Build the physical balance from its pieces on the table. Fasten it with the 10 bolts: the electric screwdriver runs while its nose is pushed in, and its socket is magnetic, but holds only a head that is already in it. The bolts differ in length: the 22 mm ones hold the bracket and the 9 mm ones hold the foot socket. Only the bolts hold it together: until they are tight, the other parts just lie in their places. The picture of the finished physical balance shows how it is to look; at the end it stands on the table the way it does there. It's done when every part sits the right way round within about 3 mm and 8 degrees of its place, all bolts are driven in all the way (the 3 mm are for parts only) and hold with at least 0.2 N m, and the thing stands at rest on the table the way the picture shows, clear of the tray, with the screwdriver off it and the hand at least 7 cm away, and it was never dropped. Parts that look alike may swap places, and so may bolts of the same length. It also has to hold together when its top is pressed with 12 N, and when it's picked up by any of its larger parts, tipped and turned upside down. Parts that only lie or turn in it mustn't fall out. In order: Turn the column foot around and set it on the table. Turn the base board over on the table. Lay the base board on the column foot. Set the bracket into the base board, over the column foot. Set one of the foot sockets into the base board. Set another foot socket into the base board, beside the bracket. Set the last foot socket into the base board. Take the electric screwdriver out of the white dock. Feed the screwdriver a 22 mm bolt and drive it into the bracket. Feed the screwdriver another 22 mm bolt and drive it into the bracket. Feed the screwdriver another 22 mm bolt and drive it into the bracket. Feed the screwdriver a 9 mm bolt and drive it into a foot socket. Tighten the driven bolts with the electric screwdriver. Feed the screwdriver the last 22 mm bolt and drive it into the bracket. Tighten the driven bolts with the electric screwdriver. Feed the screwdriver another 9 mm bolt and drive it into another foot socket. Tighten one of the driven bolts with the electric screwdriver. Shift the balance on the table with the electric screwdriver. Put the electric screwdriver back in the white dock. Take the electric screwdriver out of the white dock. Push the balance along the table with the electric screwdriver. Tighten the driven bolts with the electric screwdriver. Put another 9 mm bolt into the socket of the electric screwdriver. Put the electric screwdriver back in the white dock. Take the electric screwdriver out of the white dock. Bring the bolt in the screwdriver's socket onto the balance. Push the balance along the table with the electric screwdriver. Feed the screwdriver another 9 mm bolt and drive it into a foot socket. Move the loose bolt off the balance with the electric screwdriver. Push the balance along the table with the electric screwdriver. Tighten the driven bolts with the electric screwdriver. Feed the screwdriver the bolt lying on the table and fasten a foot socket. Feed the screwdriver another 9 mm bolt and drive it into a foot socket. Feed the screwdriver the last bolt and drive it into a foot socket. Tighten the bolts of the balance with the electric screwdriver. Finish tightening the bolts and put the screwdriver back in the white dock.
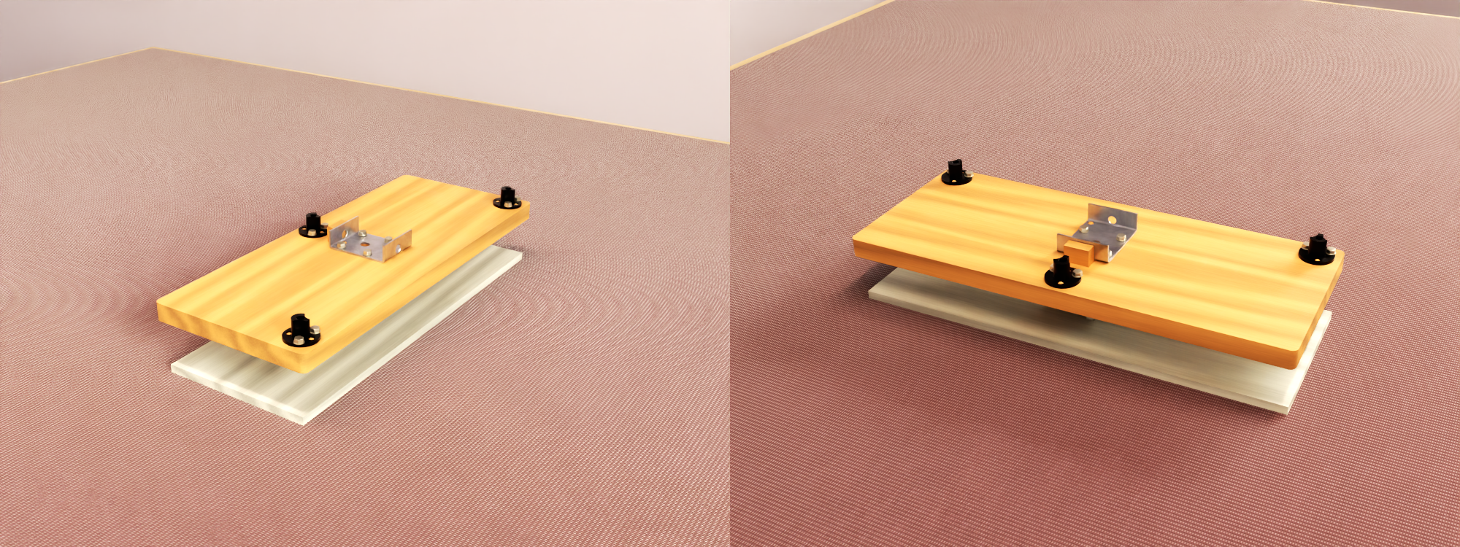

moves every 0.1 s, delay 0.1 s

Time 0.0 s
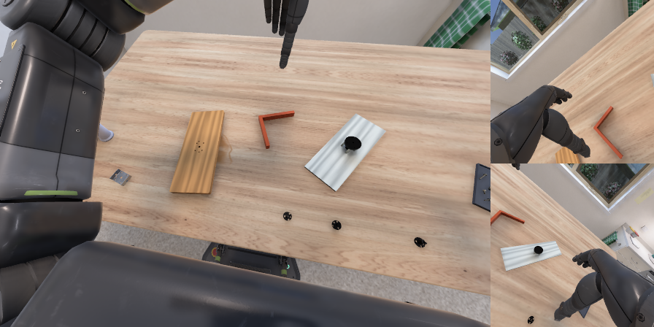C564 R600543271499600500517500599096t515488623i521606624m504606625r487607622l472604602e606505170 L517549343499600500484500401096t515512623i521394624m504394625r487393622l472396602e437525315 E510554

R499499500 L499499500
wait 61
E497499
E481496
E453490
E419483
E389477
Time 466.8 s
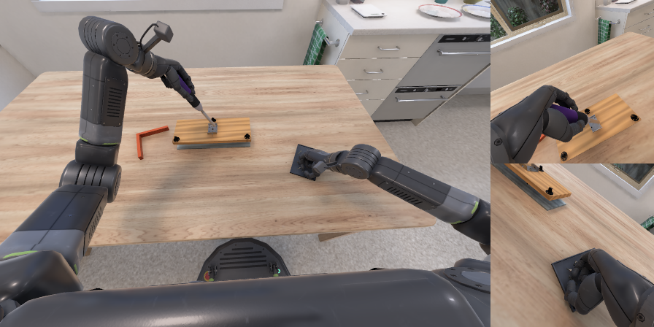C557 R558642329484598491471504596001t518535606i518559608m506543574r490540566l478539560e629583256 L456585368535594494500494400020t524471624i523435625m505436625r490457556l478458551e412591294 E497553

R499500499
R499502499t500501500i500499501
Rt500504500i501496500
Ri501496500
Rt500503500i500496500
Ri500496501
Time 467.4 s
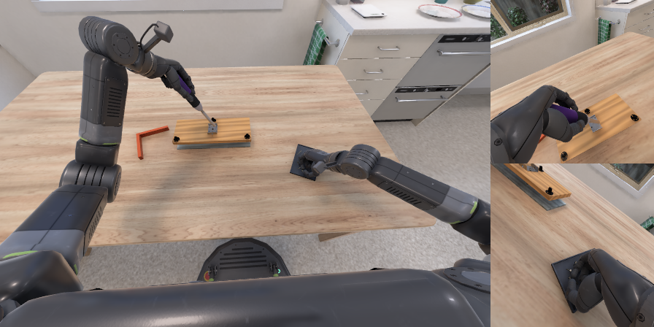C557 R558642329484598491471504596000t518538606i519555607m506543574r490540566l478539560e629584256 L456585368535594494500494400020t524471624i523435625m505436625r490457556l478458551e412591294 E497553

Rt500502501
Rt500498501i500501501
Rt500501499i500499499m500500499r500500499l501501499 Lt499475491
Rm500500497r500500497l501500497
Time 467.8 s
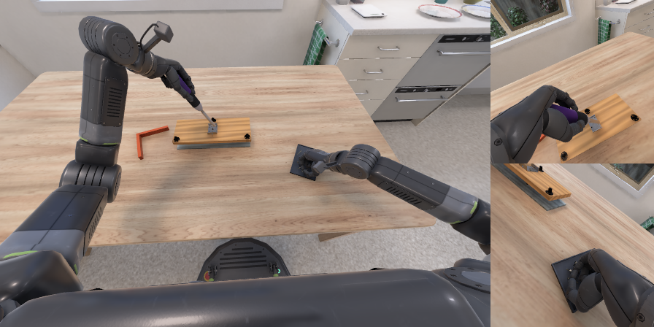C557 R558642329484598491471504596000t518539606i519553607m506543574r490540566l479539560e629584256 L456585368535594494500494400020t524471624i523435625m505436625r490457556l478458551e412591294 E497553

R500499498t500502499i500498499l501500497
R500496498m500500497r500500497
R500493498m500500497r500500497l500500497
R500491499m500500497r500500497
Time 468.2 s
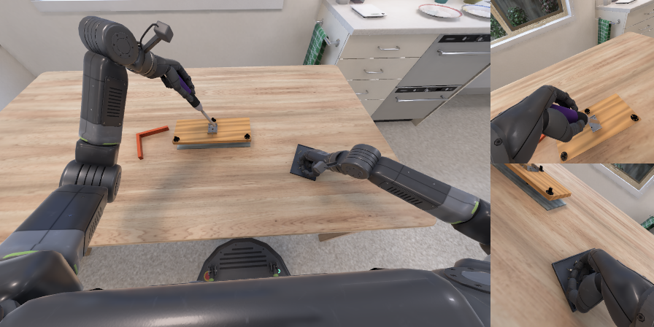C557 R558641328484598491471505596000t518539605i519553607m506544571r490540563l479539557e629583256 L456585368535594494499494400020t524471624i523435625m505436625r490457556l478458551e412591294 E497553

R500492500m500500497r500501498l500501498
R500493500m500500497r500501498
Rl500501499 Lt498475490
R499497499r499501499l500501499
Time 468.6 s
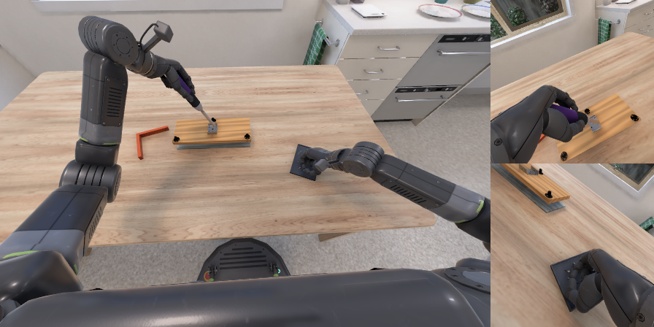C557 R558639329484598491471504596000t518539605i519553607m506544567r490541560l479540554e630582256 L456585368535594494500494400020t524471624i523435625m505436625r490457556l478458551e412591294 E497553

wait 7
Ri500498499
hold
hold
hold
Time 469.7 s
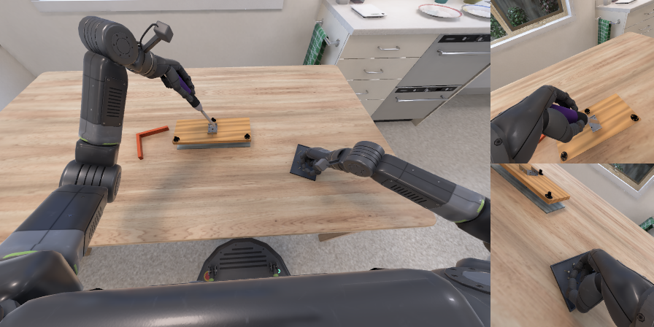C557 R558639329484598491471504596000t518539606i519552607m506544566r490542559l479541553e630582256 L456585368535594494500494400020t523471624i523435625m505436625r490457556l478458551e412591294 E497553

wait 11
Le488492498
Le477484496
Le472478495
Ri500497499 Le473477495
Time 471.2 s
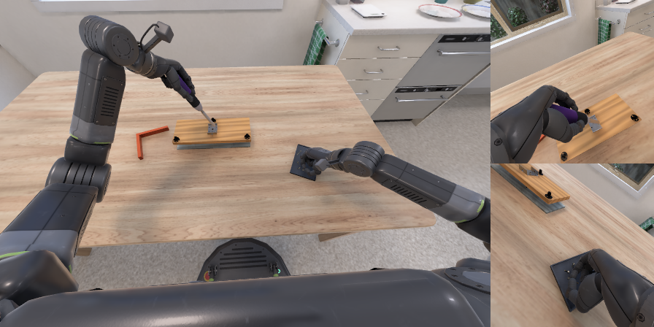C557 R558639329484598491471504596000t518539606i519552607m506544566r490542559l479541553e630582256 L456586368534594494499494400020t523471624i523436625m505436625r490457556l478458551e405586293 E497553

Li499513496e475475495
Le477474495
Rm500501500 Le480475496
hold
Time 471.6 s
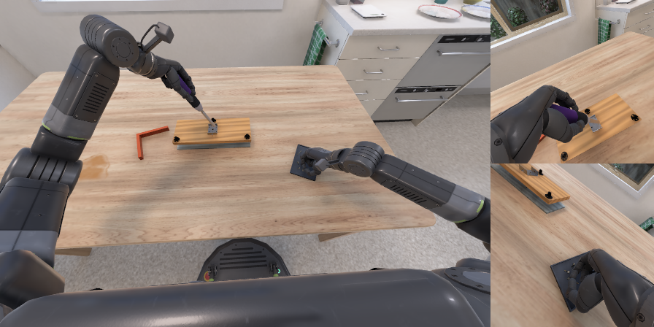C557 R558639329484598491471504596000t518539606i519552608m506544566r490542559l479541553e630582256 L456586368535594494500494400020t523471624i524436625m505436625r490457556l478458551e398579291 E497553

hold
hold
Ri501497498 Lt499474490
hold
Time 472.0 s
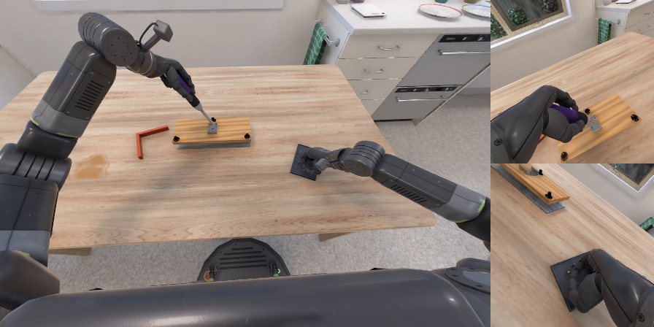C557 R558638329484598491471504596000t518539606i519552608m506544566r490542559l479541553e630582256 L456585368535594494500494400020t523471624i524436625m505436625r490457556l478458551e395575291 E497553

hold
hold
hold
R498499499 L500498498500500499500
R495499500500501501500 L502499495499499498500
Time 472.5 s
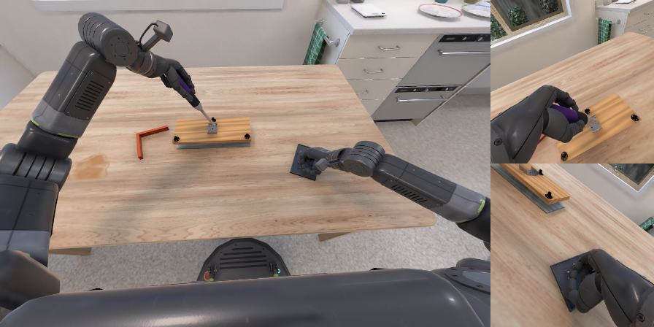C557 R558638329484598491471504596000t518539606i520552607m506544566r490542559l479541553e630582256 L456585368535594494500494400020t523471624i524436625m505436625r490457556l478458551e395575291 E497553

R490499501500502502500 L504500490498499496500
R485499502501503502500 L507501484497498493500e493505492
R478499503501504503500 L511503478496497489500
R472499503501506504500 L515506473495496485500
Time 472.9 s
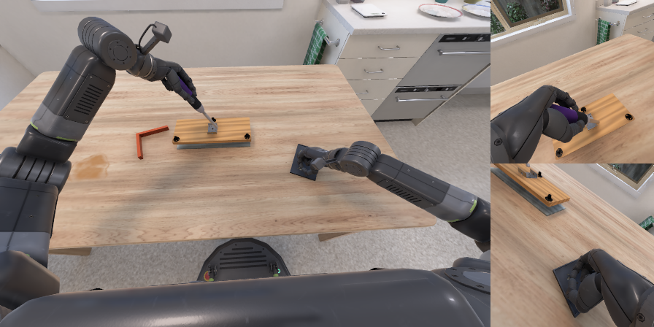C557 R554638329482598491474504596000t518539606i520552607m506544566r490542559l479541553e628585257 L458586364540591493501492400020t523471624i524436625m505436625r490457556l478458551e393577289 E497553

R468499503501507504500 L515512470494495482500t500474490
R466498503501508504500 L512519470493495481500
R465497504501508505500t501502500 L507527471492495479500
R464498504501508505500 L504534472491494478500
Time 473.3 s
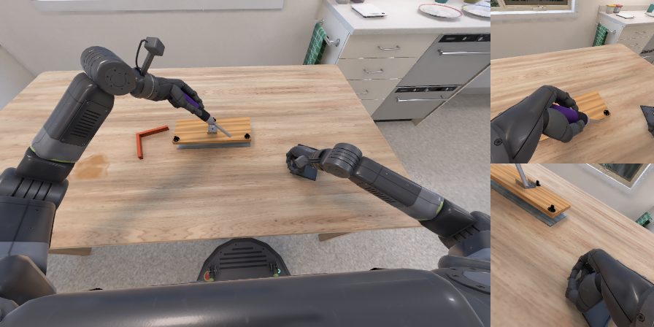C557 R542638331476597494482501598000t518539606i520552607m506544566r490542559l479541553e621595261 L465591353560579489505483402020t523471624i524436625m505436625r490457556l478458551e389585281 E497553

R464499504501508505500 L501539473492494478500
R463499504501507505500 L501540476493495479500
R465500504501507505500 L502537480496497482500
R467502505501507504500 L504533485498498485500
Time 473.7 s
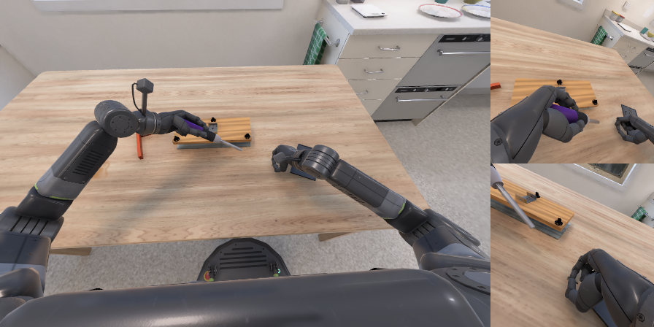C557 R527638333468595498493500600000t518539606i520552608m506544566r490542559l479541553e609607266 L467605343582556487505471404020t523471624i524436625m505436625r490457556l478458551e385597264 E497553

R472504504501506504500e474516507 L505528490501500489500
R478505503501505503500 L505524495503501492500
R485505501501504502500t500502499 L505521497505502493500
R491505500 L505519498506502494500
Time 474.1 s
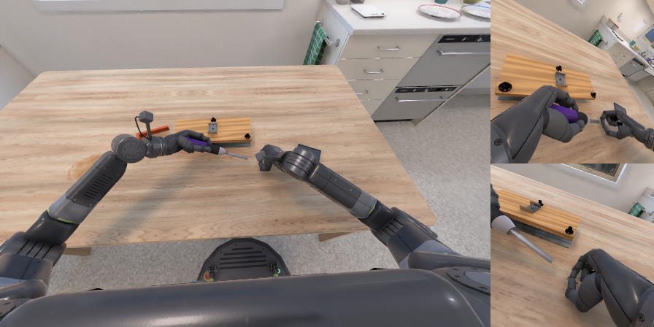C558 R511639334463593502501498600000t518539606i520552608m506544566r490542559l479541553e595614269 L466617336591540489501471404020t523471624i524436625m505436625r490457556l478458551e385604249 E497553

R496504500500501501500 L505517498506502495500
L504513499505501496500
L503510500504501497500
L503506500502501498500
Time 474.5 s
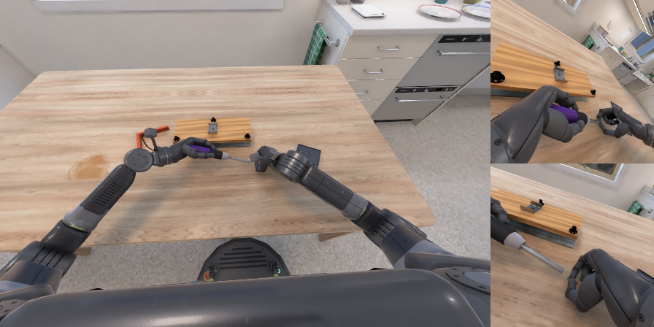C558 R509640334462593502502498600000t518539606i520552608m506544566r490542559l479541553e594615269 L467624335593535490498478403020t523471624i524436625m505436625r490457556l478458551e388608246 E497553

L503503499501501499500
L502500499
hold
hold
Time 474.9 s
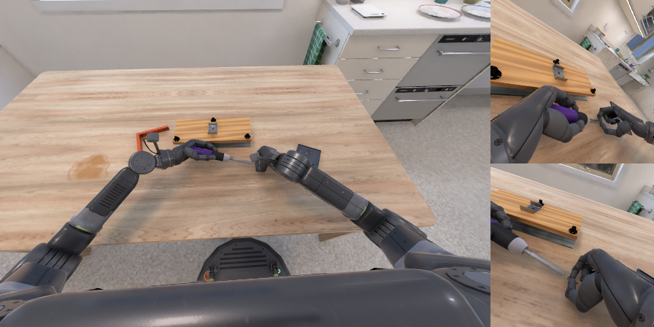C558 R509640334462593502502498600000t518539606i520552608m506544566r490542559l479541553e594615268 L468626335593534489496480402020t523471624i524436625m505436625r490457556l478458551e389610245 E497553

R501498499
R501499499
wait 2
R500499500 Li497513496
hold
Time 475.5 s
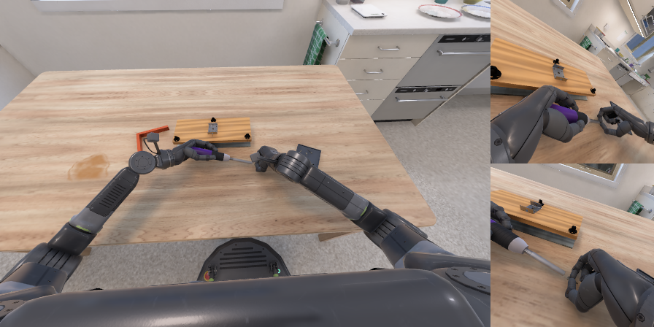C558 R510640334462593502502498600000t518539606i520552608m506544566r490542559l479541553e594615268 L468626335593534489496480402020t523471624i524436625m505436625r490457556l478458551e389610245 E497553

Li498513496
hold
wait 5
L501500499
R501500500 L502501499501500499500
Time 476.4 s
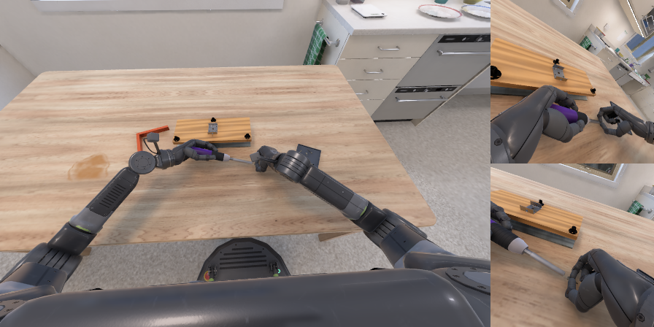C558 R510640334462593502502498600000t518539606i520552608m506544566r490542559l479541553e594615269 L468626335593534489496480402020t523471624i523436625m505436625r490457556l478458551e389610245 E497553

R502500501 L503502498
R502500501500499500500 L503503498
R502500501 L502503499
L501502499
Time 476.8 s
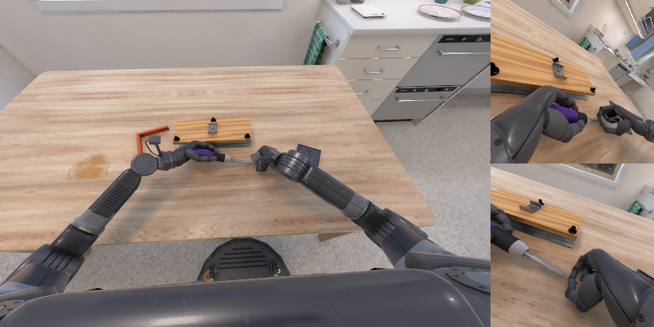C558 R510641335462593502502498600000t518539606i520552608m506544566r490542559l479541553e594615269 L469627335594533489496481402020t523471624i523436625m505436625r490457556l478458551e390611245 E497553

L500500499
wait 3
L500499500
hold
hold
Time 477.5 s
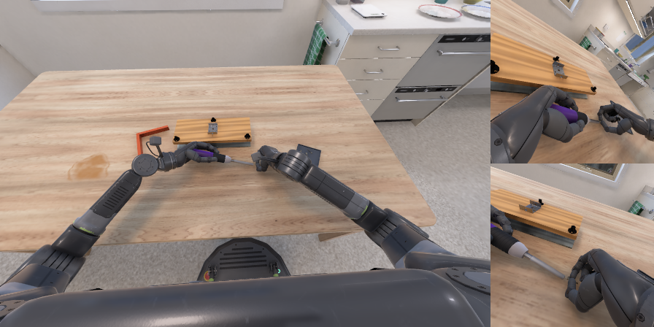C558 R510641335462593502501498600000t518539606i520552608m506544566r490542559l479541553e594614269 L469628335594533489496481402020t523471624i524436625m505436625r490457556l478458551e390611245 E497553

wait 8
R499499500
R496499499
R495499499m500500499r500501499
R496500500
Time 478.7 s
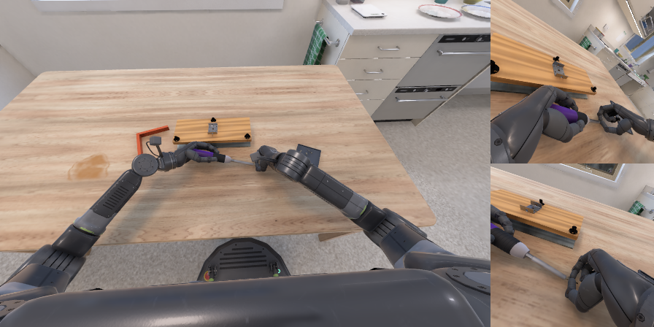C557 R512642336462593503503498600000t518539606i520552608m506544566r490542559l479541553e595616269 L473629338594533488494481402020t523471624i524436625m505436625r490457556l478458551e392612248 E497553

R498499500
hold
hold
hold
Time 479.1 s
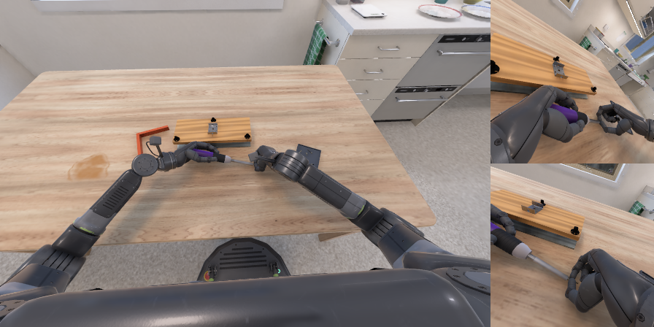C558 R508641335462593502501498600000t518539606i520552608m506544565r490542558l479541553e592615269 L469628335594533489496481402020t523471624i524436625m505436625r490457556l478458551e390611245 E497553

R499498500
hold
R499497499
hold
hold
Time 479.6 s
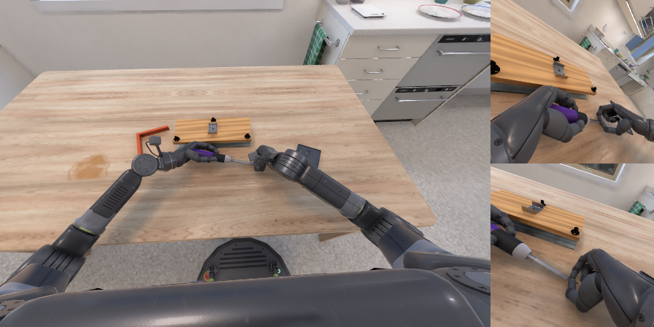C558 R508640335462593502501498600000t518539606i520552608m506544565r490542558l479541553e592615269 L469628335594533490496481402020t523471624i524436625m505436625r490457556l478458551e390611245 E497553

R499500499
hold
R499501500
hold
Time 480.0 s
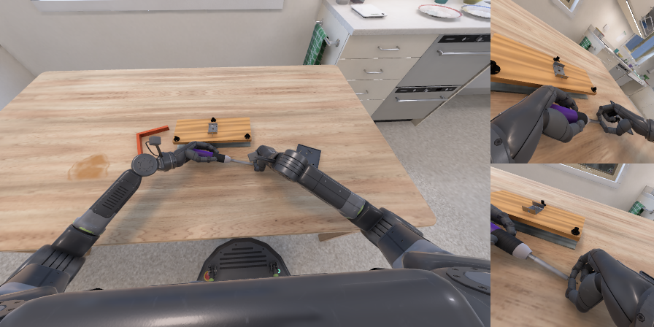C558 R508640335462593502502498600000t518539606i520552608m506544565r490542558l479541553e592615269 L469628335594533490496481402020t523471624i524436625m505436625r490457556l478458551e390611245 E497553

hold
hold
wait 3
L502499499497499500500
L502499499492498500500
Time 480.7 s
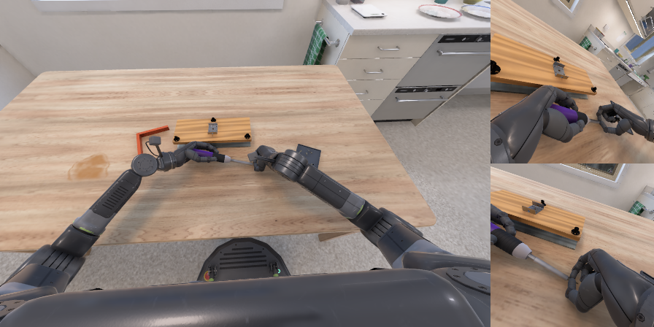C558 R508641335462593502502498600000t518539606i520552608m506544565r490542558l479541553e592615269 L469628335594533490496481402020t523471624i524436625m505436625r490457556l478458551e390611245 E497553

R499499499 L502499499486496500500
L502499499481494501500t499475490
R499498499 L501499499479493501500
Rt501503499 L501499499478493501500e495490513
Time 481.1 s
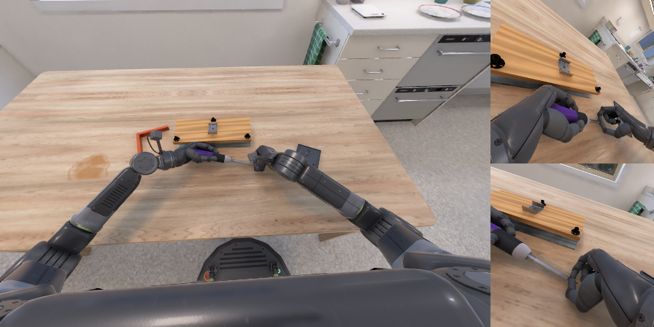C558 R508641335462593502502498600000t518539606i520552608m506544565r490542558l479541553e592615269 L469628335594531489502461408020t523471624i524436625m505436625r490457556l478458551e388608248 E497553

L501500499477493501500
L501500499477493501500
R500498499 L501499499477493501500
L501499499477493501500
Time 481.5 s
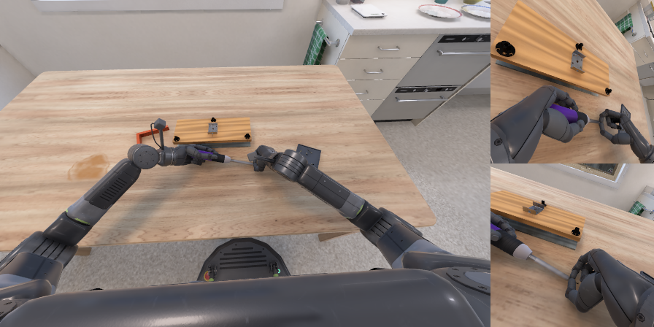C558 R508640335462593502501498600000t518539607i520552607m506544565r490542558l479541553e592615269 L469628335595529489510438423020t523471623i524435625m505435625r490457556l478458551e387606251 E497553

R500499500 L501499499477493501500
L501499499478493501500
L501499499479494501500
R499500499 L501499499481495501500
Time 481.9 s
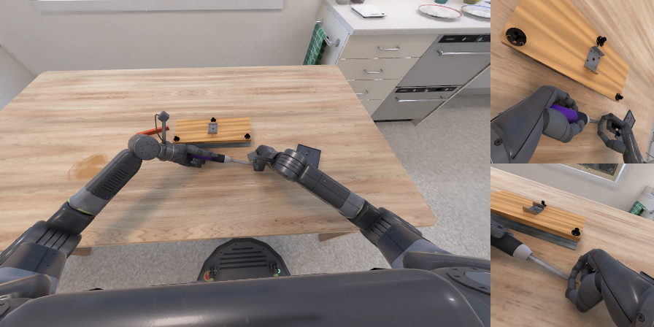C558 R508640335462593502501498600000t518539607i520552607m506544565r490542558l479541553e592615270 L469628335596526491517417447020t523471623i524436625m505436625r490457556l478458551e388604257 E497553

L501499499491497501500
L501499499504501500500
L501499499515505500500
R500499499 L501499500521507500500
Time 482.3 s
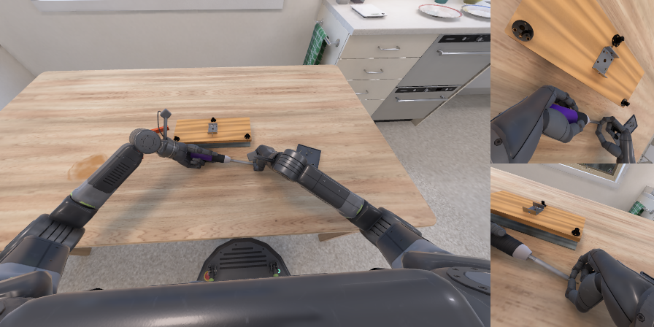C557 R511641337462593503503498600000t518539607i520552607m506544565r490542558l479541553e594616270 L472629337596525490519411459020t523471623i524436625m505436625r490457556l478458551e391604263 E497553

L502498500523507500500
L502498499523507500500
R500500499 L501498499523507500500
L501498499524507500500
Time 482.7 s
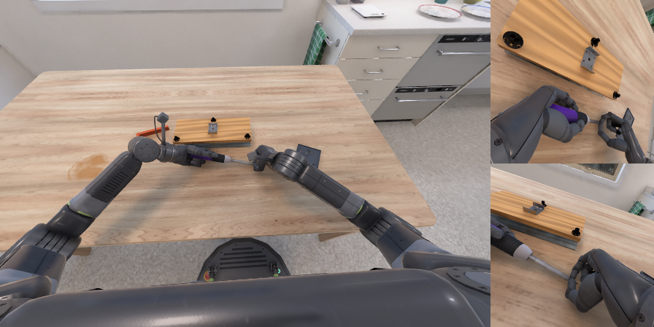C558 R507640335462593502501498600000t518539607i520552607m506544565r490542558l479541553e592615270 L469628335596527490514426434020t524471623i524435625m505435625r490457556l478458551e388605254 E497553

R499500500 L501498500524508500500
L501498500523507500500
L501498500523507499500
L502498499523507499500
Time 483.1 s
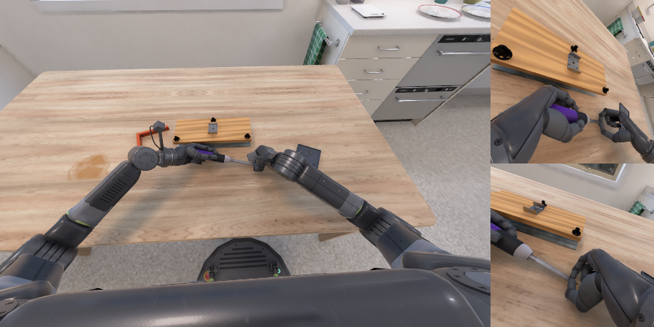C558 R507641335462593502501498600000t518539607i520551607m506544565r490542558l479541553e591616270 L469628335595530489506451413020t524471623i524435625m505435625r490457556l478458551e387607249 E497553

L502498499520506499500
R500498500i500498499 L502498499516505500500i498514496
L501498499510504500500
Rt500504498 L501499499505502500500t498475491
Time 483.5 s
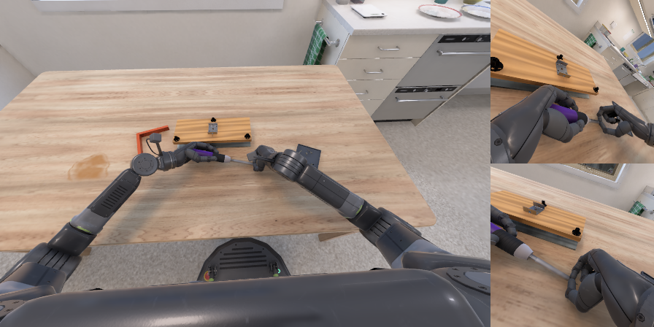C558 R507640335462593502501498600000t518539607i520550606m506544565r490542558l479541553e591616270 L469628335594533490498477403020t524471623i524435625m505435625r490457556l478458551e389610245 E497553

R500499500
hold
Ri500498500
hold
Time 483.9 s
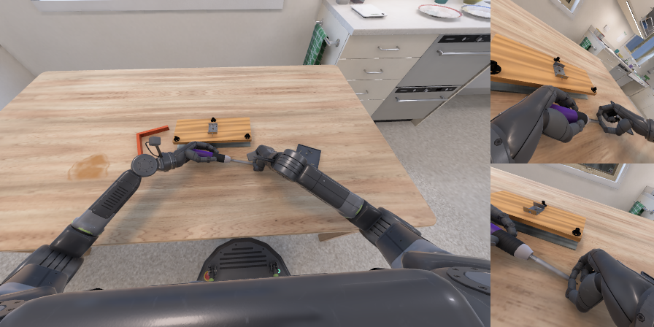C558 R507640335462593502501498600000t518539607i520551606m506544565r490542558l479541553e591616270 L469628335594533490496481402020t523471624i524435626m505435625r490457556l478458551e390611244 E497553

R501498499t500503498i500499500m500500501
R502499499r500499501
R504499499m500500502r500499502l500500501
R505500499t500502499m500500503l500499502
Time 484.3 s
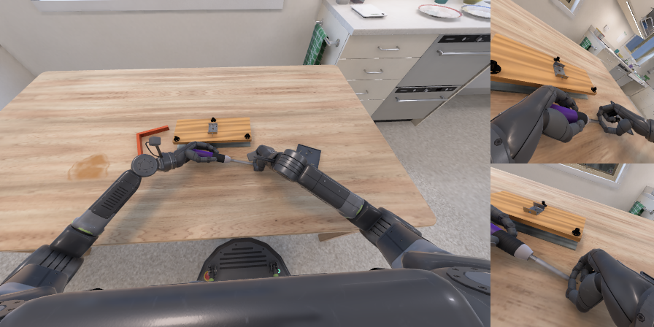C558 R507640335462592502501498600000t517539606i519550607m506544566r490542559l479541553e592615269 L469628335594533490496481402020t523471624i524435626m505435625r490457556l478458551e390611244 E497553

R508500499r500500502
R509500499m500500502l501499502
R510500500m500500502r500500502
R510500500i500499500
